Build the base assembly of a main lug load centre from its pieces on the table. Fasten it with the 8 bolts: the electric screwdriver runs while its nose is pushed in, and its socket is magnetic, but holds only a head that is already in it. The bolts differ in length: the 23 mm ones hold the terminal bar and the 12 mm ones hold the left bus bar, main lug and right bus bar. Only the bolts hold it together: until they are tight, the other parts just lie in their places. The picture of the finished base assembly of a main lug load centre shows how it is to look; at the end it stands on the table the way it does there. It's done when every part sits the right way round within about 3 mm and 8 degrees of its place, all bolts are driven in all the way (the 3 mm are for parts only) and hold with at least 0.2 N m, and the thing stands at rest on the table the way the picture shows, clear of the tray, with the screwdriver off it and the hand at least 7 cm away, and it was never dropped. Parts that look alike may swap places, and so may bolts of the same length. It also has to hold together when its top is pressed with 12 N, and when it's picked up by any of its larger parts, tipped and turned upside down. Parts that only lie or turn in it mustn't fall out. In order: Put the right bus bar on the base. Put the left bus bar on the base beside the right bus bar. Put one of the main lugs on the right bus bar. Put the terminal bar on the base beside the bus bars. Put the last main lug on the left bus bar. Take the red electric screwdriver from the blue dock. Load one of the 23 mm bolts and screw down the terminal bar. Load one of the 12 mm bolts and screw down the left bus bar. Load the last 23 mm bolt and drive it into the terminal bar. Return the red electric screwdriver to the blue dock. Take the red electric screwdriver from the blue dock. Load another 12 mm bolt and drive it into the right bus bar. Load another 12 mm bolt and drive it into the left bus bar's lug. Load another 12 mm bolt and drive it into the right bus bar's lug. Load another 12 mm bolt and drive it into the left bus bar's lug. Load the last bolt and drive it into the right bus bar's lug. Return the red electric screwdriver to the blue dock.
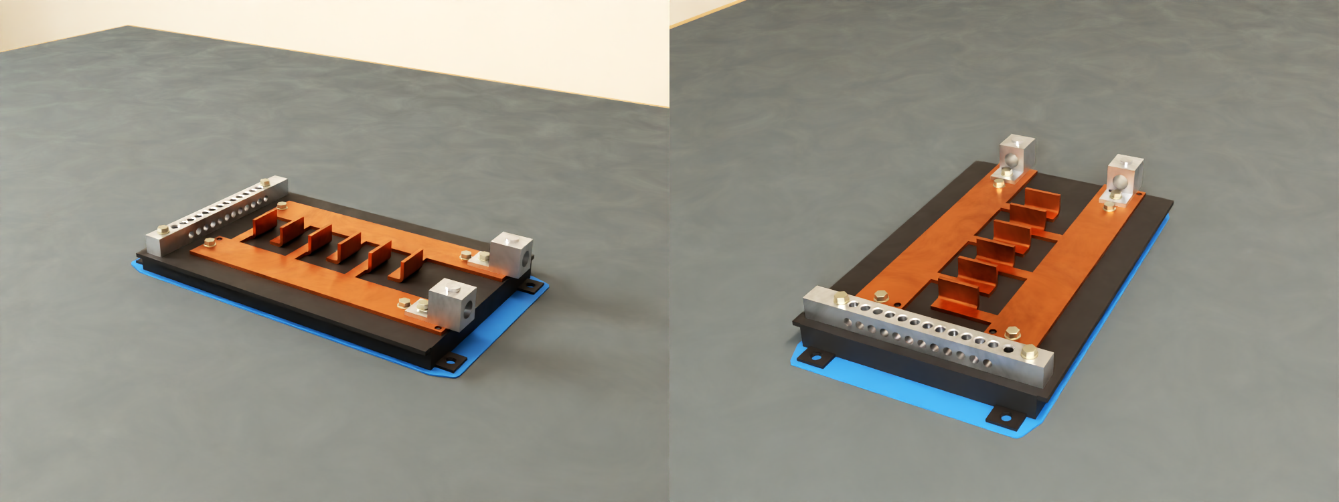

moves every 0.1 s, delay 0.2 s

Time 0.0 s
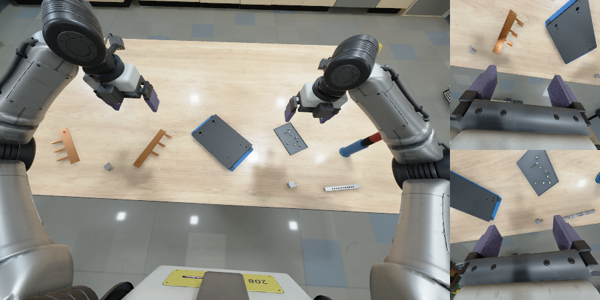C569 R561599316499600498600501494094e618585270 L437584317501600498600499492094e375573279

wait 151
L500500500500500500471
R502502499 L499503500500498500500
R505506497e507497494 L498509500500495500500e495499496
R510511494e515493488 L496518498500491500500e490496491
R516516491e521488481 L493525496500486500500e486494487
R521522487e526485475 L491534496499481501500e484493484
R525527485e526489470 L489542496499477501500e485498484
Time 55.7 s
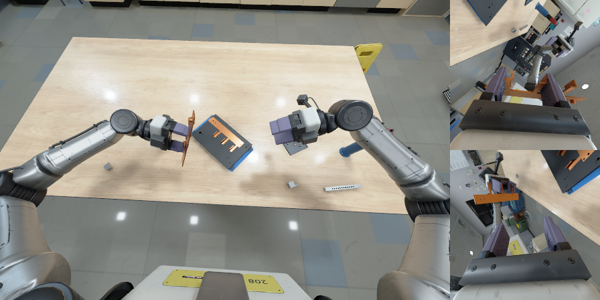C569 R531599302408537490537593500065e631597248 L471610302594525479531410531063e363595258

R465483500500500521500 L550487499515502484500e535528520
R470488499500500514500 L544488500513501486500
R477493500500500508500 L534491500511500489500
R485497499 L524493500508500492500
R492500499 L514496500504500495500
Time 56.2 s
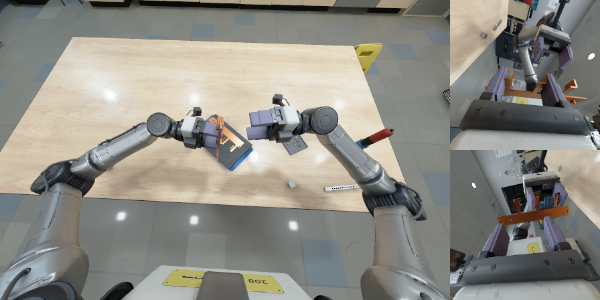C569 R511589302401501489501600500065e618613254 L497603301598504478505400504063e381610269

hold
hold
hold
L500500500
hold
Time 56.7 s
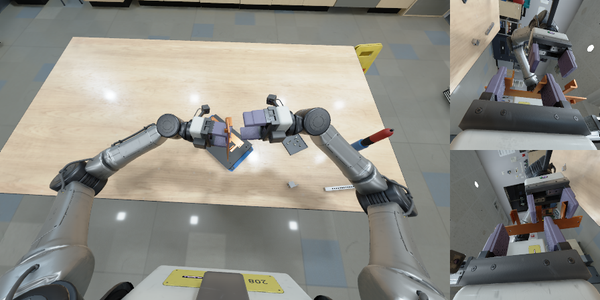C569 R508589302401499489499600500065e615614256 L502602301598499479498400498063e387615271

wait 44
R499500500
R497500501
R494500501
R490500501
R488501500499500500500e495497507
R486501500
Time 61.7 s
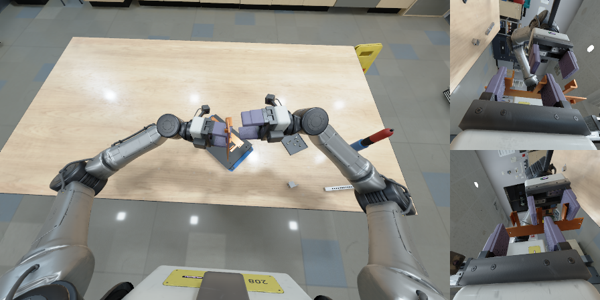C569 R507589302401499489499600500065e614614257 L502602301598499478499400498063e387615271

R486500500
R488500499
R491499499
hold
R499500500
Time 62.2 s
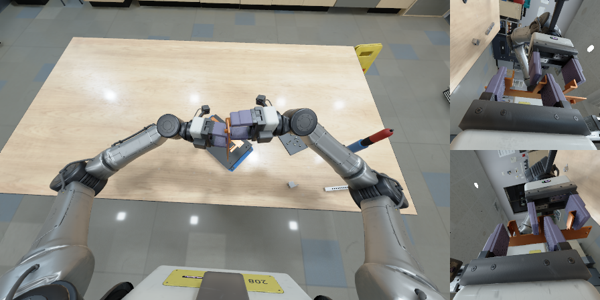C569 R500589302401499489499600499065e611614261 L502602301598499478499400498063e387615271

R500500500500501500460
R500500500500501500460
R500500500500500500460
R499500501500500500460
R499500501500500500460
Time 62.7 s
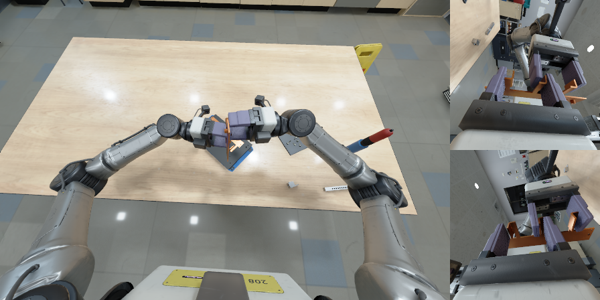C569 R499589302401499490499600499064e610614261 L502602301598499478499400498063e387615271

R500500501500500500490
R500500500500500500490
R500500500500500500490
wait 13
L500500500500500500514
L500500500500500500513
hold
hold
hold
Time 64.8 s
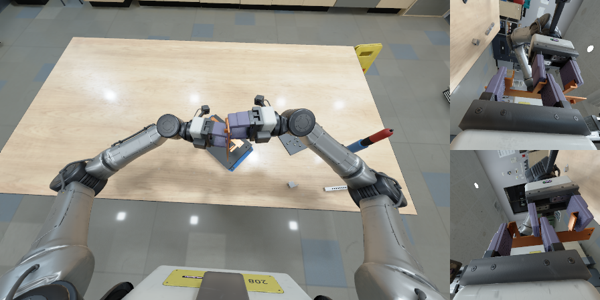C569 R499589302401499489499600499053e610614262 L502602301598499479499400498063e387615271

hold
hold
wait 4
L497499500
L492499501
L484500504501500502500
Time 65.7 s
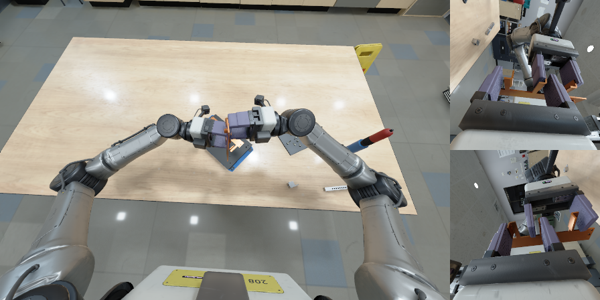C569 R499589302401499489499600500053e610614262 L502602301598499479499400498076e387615271

L476502506501500504500
R498503502499500497500 L467505510502500508500
R497507504498501494500 L461508513502500514500
R496513508496502488500 L457511516504500521500e472462498
R495519511494503483500 L453515518505501527500
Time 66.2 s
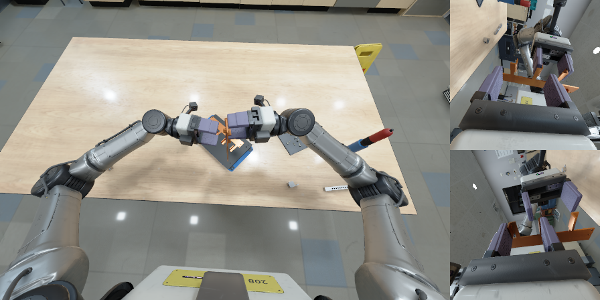C569 R499590303401502489502600499053e610613262 L490603304597508479507400496076e380612268

R493523513493505478500 L450516520506501530500
R491527515492506474500 L448517520506500531500
R491529516491508472500 L448517520506500532500
R491530516491509472500 L448516521506500532500e492471502
R492530516492510472500 L447514522507500532500
